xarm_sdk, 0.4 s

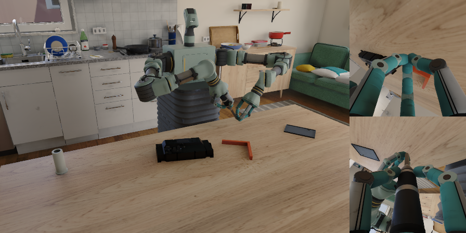R 429 11 172, -1 58 -82, -99 -13 -8, 24, tips 0 -21 145, 17 9 145, -17 8 145. L 431 94 79, 0 -58 -81, 1 81 -58, 0, tips 0 7 147, 4 -3 146, -4 -3 146. Base. Camera 1375 -708 625, -83 38 -41, 42 91 -1
right.set_servo_cartesian([429.1, 10.6, 171.7, -174.4, 34.9, -79.2])
right.set_gripper_position(141)
right.move_thumb(0.0, -21.2, 145.3)
right.move_index(17.1, 8.7, 145.2)
right.move_middle(-17.0, 8.4, 145.0)
left.set_servo_cartesian([431.1, 94.5, 78.6, -144.5, 0.1, 179.6])
left.set_gripper_position(0)
left.move_thumb(0.0, 6.9, 146.9)
left.move_index(4.3, -2.8, 146.0)
left.move_middle(-4.1, -3.1, 145.8)
base.move(0.0, 0.0, 0.0)

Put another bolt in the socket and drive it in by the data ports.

right.set_servo_cartesian([427.1, 12.3, 172.4, -174.4, 34.9, -79.2])
right.set_gripper_position(52)
right.move_thumb(2.0, 1.9, 132.3)
right.move_index(-6.8, -10.2, 127.2)
right.move_middle(2.1, -5.7, 132.0)
left.set_servo_cartesian([431.1, 94.3, 78.7, -144.5, 0.1, 179.5])
left.set_gripper_position(83)
left.move_thumb(0.0, -10.5, 136.6)
left.move_index(-14.9, 8.9, 131.7)
left.move_middle(14.7, 8.6, 131.6)
base.move(0.0, -0.1, 0.0)
